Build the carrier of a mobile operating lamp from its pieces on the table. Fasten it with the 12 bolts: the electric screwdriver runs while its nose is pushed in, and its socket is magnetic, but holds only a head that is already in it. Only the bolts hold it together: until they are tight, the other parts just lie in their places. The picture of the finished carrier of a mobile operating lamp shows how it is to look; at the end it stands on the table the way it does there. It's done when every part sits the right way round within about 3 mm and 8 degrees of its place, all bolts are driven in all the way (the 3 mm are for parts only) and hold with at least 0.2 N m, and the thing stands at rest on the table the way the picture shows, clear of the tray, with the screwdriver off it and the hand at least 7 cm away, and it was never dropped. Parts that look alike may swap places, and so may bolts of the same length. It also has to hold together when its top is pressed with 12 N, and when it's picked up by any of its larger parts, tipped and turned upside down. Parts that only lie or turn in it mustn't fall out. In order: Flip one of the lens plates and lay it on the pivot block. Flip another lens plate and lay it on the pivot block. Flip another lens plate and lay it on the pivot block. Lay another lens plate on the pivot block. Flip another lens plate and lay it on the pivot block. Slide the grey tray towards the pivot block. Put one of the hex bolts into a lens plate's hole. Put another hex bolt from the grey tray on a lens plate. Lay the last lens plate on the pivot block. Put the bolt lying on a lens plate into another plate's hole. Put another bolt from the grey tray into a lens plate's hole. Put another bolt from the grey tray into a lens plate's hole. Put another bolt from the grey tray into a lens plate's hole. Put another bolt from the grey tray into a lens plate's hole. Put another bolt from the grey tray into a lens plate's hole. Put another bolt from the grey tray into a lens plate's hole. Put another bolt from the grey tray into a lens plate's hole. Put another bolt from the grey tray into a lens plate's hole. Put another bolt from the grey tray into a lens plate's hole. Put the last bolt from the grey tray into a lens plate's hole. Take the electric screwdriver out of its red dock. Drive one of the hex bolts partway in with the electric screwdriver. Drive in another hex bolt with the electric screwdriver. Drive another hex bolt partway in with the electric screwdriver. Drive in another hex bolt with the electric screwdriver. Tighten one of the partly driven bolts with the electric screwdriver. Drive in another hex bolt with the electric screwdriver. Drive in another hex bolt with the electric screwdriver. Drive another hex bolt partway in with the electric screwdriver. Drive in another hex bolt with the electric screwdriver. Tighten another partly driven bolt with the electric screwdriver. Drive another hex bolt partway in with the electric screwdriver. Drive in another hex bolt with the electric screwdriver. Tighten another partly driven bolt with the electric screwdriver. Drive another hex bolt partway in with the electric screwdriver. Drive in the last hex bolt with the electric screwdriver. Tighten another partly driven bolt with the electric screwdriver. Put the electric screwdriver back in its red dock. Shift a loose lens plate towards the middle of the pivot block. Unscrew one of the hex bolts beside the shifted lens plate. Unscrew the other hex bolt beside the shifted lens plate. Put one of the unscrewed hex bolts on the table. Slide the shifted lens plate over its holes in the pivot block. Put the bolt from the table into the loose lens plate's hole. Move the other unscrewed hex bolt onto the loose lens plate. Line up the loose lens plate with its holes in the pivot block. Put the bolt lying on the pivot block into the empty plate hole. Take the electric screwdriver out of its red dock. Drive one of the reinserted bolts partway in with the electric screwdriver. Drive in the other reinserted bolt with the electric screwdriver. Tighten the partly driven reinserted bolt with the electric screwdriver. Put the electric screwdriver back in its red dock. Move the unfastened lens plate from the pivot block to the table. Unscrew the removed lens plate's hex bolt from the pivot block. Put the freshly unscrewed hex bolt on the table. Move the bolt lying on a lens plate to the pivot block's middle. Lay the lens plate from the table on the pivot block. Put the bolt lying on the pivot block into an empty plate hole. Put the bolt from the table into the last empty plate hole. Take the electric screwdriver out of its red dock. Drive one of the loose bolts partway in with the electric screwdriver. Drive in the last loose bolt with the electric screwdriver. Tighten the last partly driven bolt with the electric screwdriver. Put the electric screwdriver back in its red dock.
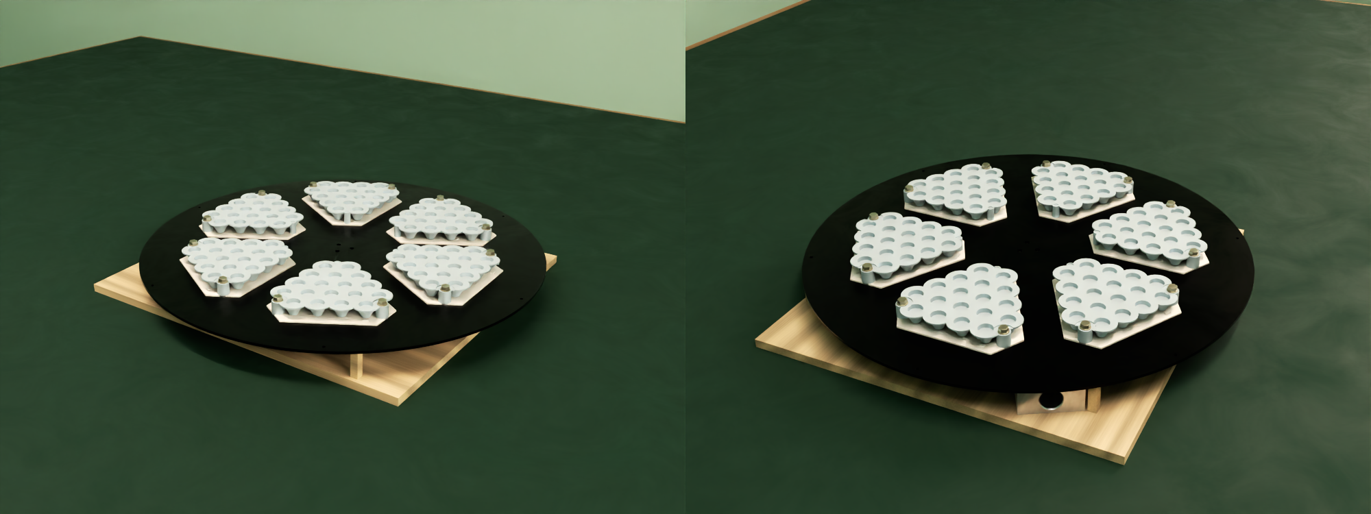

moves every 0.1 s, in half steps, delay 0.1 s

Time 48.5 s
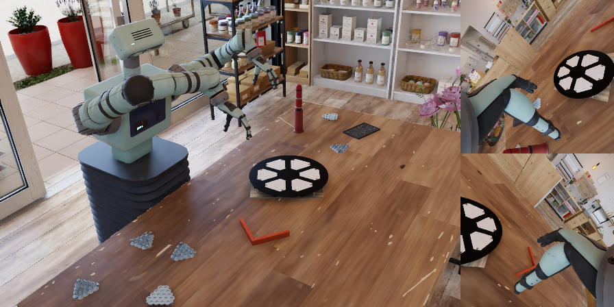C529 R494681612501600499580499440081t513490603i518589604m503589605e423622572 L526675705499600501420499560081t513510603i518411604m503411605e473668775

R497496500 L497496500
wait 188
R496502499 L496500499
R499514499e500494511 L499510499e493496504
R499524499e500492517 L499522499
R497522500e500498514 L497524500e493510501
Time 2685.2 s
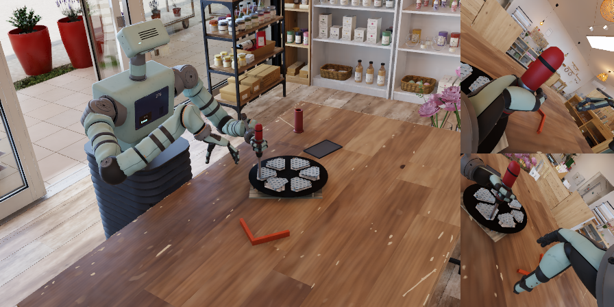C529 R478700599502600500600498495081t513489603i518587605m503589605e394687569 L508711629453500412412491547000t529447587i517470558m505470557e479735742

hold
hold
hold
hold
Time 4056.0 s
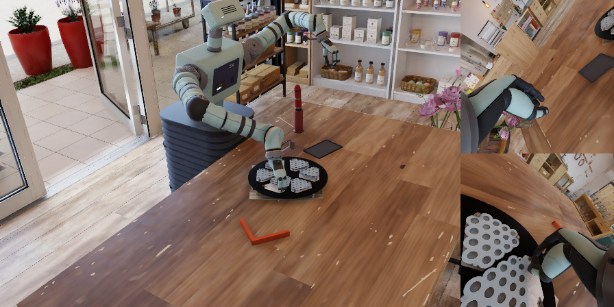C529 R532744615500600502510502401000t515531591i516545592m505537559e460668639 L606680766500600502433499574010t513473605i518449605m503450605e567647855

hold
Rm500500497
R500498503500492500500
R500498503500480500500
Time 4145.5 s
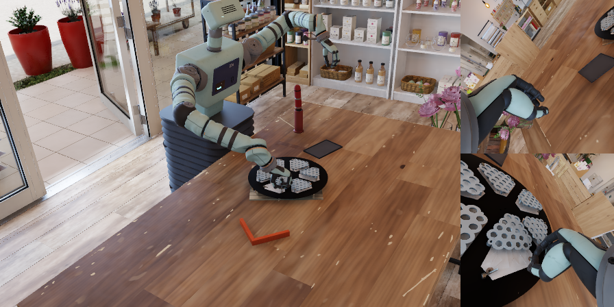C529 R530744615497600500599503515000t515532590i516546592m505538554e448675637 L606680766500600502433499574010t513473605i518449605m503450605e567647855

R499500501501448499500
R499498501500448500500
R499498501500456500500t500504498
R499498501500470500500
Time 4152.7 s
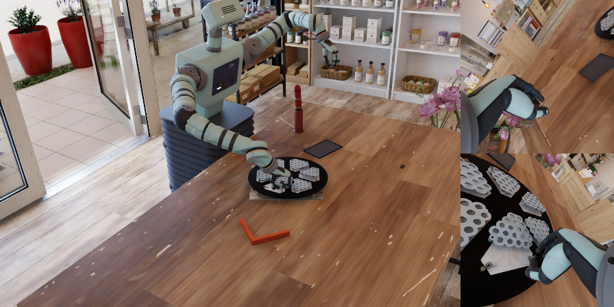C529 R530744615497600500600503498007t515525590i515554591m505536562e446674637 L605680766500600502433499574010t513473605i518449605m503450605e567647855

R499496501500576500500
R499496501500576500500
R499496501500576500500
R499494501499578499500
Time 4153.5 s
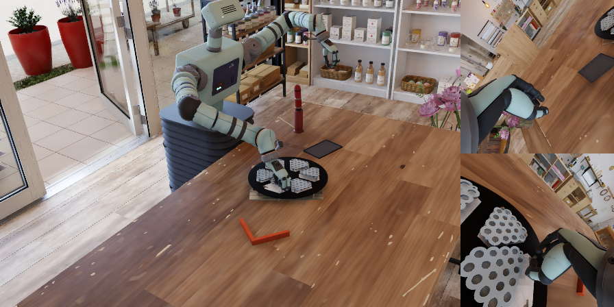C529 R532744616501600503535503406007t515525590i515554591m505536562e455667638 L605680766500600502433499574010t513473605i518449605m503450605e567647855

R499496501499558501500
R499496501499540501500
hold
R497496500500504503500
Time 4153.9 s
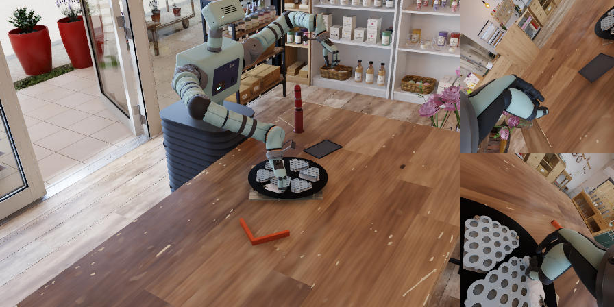C529 R532744615501600502505502400007t515525590i515554591m505536562e461667639 L606680766500600502433499574010t513473605i518449605m503450605e567647855

hold
R499498501500500500500
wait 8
Rt500503500i500497500
Rt499505500i500496500
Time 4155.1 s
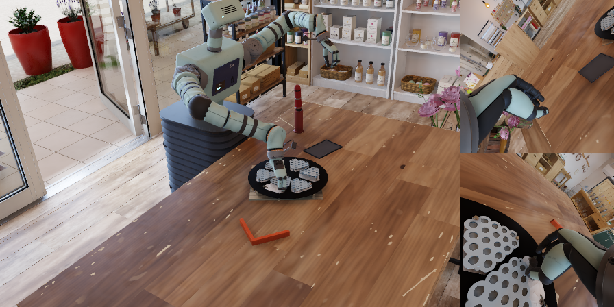C529 R532744615500600502505502400007t515526590i515553591m505536562e461668639 L606680766500600502433499574010t513473605i518449605m503450605e567647855

R496498501i500496500
Ri501495500
Rt500502500i500496500
Ri500495500
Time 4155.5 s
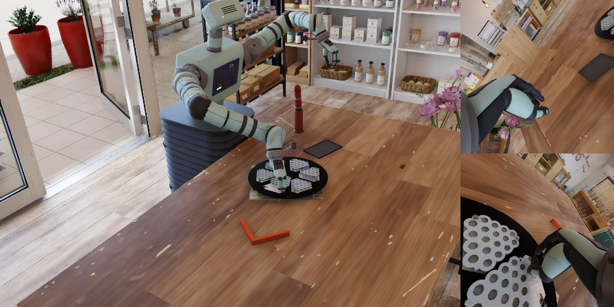C529 R532744615501600502505502400000t514530590i516548591m505536562e461668639 L606680766500600502433499574010t513473605i518449605m503450605e567647855

Rt500503500i500495500
Rt500503500i500500501
Rt500504500i500501500
Rt500500499i500498499
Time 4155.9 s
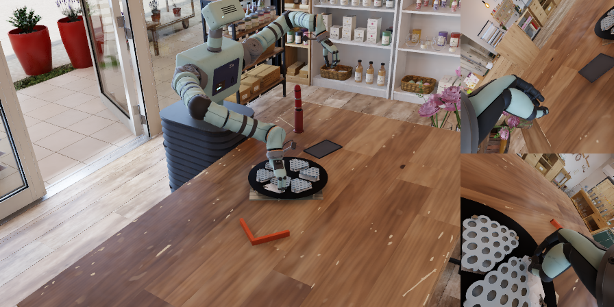C529 R532744615501600502505502400000t514533591i515547592m505536562e461668639 L606680766500600502433499574010t513473605i518449605m503450605e567647855

Rt501501498i501495497m500500499
Rt501502498i501494497m500500497
hold
R499496501m500500497
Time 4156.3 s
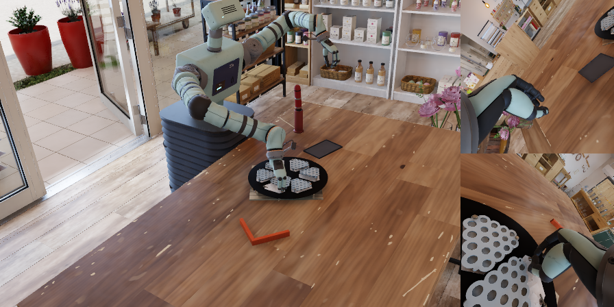C529 R532744615500600502505502400000t515532590i516546592m506537560e461668639 L606680766500600502433499574010t513473605i518449605m503450605e567647855

Ri501495498m500500497
hold
Rm500500497
hold
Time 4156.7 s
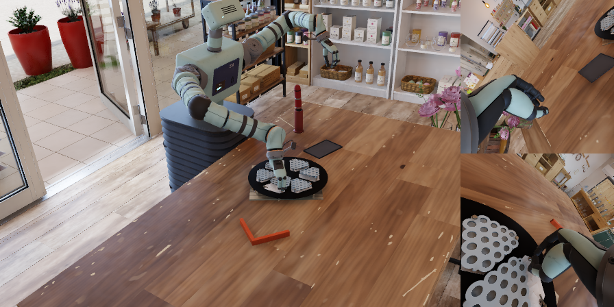C529 R532744615501600502505502400000t515532590i516546592m506537556e461668639 L605680766500600502433499574010t513473605i518449605m503450605e567647855

Rm500500497
R497500503
Rm500501498
hold
R500500503500498500500
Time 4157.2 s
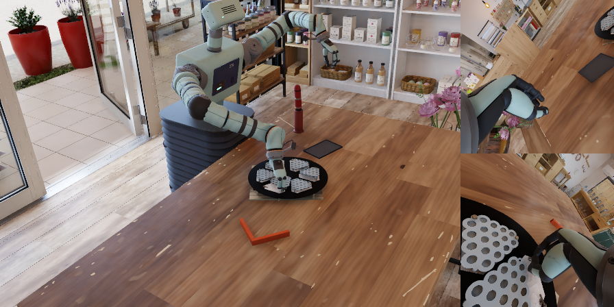C529 R532744615501600502505502400000t515532590i516546592m506537554e461668639 L606680766500600502433499574010t513473605i518449605m503450605e567647855

R500500503500488500500
R499498501500474500500
R499498501500462500500e479496496
R499498501500454500500
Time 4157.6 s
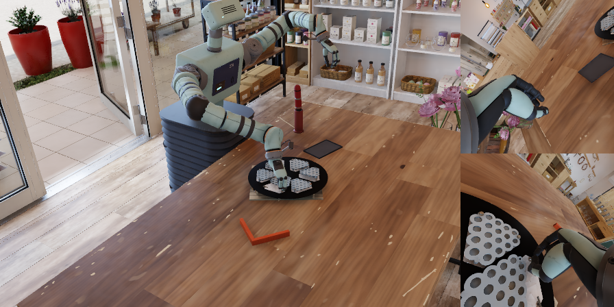C529 R532744615500600502523502403000t515532590i516546592m506538553e458667638 L606680766500600502433499574010t513473605i518449605m503450605e567647855

R499498501500450500500
R497498500501450499500
R497498500501450499500
R497498500500450500500
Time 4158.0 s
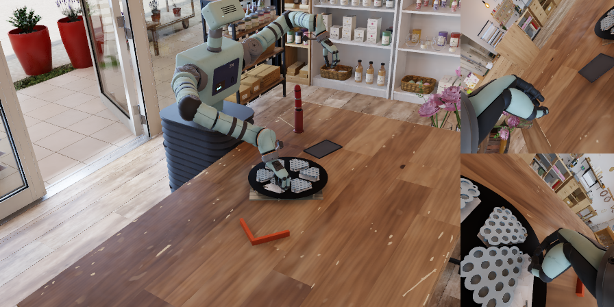C529 R532744616499600502558502418000t515531590i516545592m506538553e451667637 L606680766500600502433499574010t513473605i518449605m503450605e567647855

R497498500500450500500
R499498501501450499500
R499498501501450499500e494494500
R497498500500450500500
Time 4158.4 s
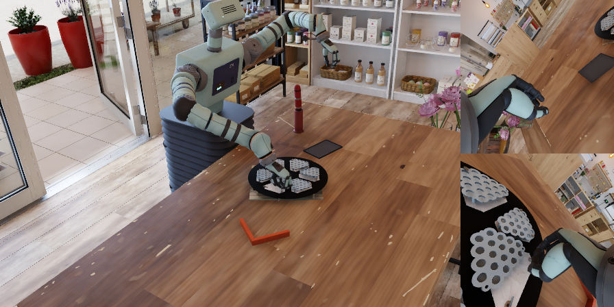C529 R531744616498600502584503446000t515531591i516545592m506538553e448666637 L606680766500600502433499574010t513473605i518449605m503450605e567647855

R497498500500450500500
R499498501500450500500
R499498501500450500500
R497498500501450499500
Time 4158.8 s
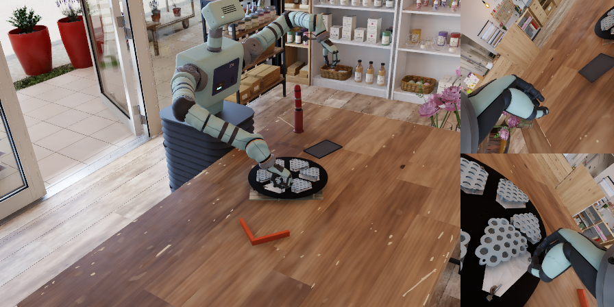C529 R531744615497600500598503482000t515531591i516545592m506538553e447668637 L606680766500600502433499574010t513473605i518449605m503450605e567647855

R497498503501450499500
R497498503500450500500
R497498503500448500500
R497498503499448499500
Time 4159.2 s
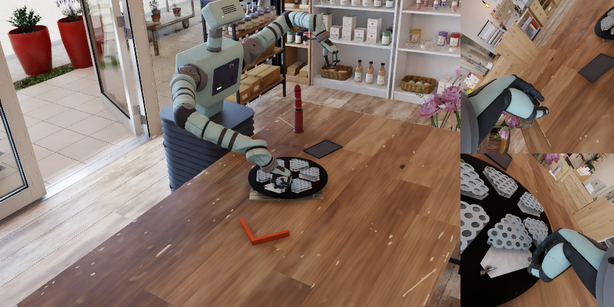C529 R530744615497600500598502520000t515531591i516545592m506538553e448676637 L606680766500600502433499574010t513473605i518449605m503450605e567647855

R497498503499450499500
R497498503500454500500
R499500501500464500500
R500500500500474500500
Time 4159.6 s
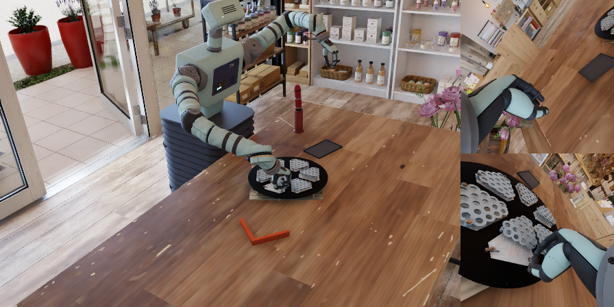C529 R530744615499600499585502552000t515531591i516545592m506538553e455681639 L606680766500600502433499574010t513473605i518449605m503450605e567647855

Rt500504497
R499498501499498501500i500497498
hold
R497498500t501505498
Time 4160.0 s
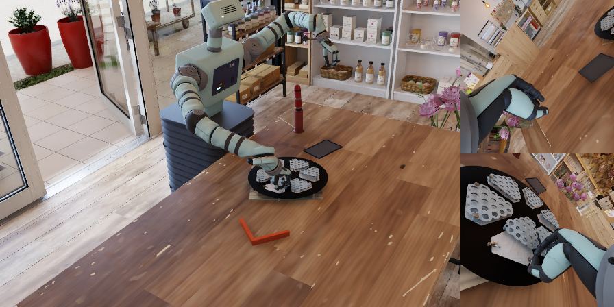C529 R530744615498600499582502557000t514531590i516545591m506538553e457682640 L606680766500600502433499574010t513473605i518449605m503450605e567647855

hold
hold
Rt501504498i501497499
Rt500502499i500499500
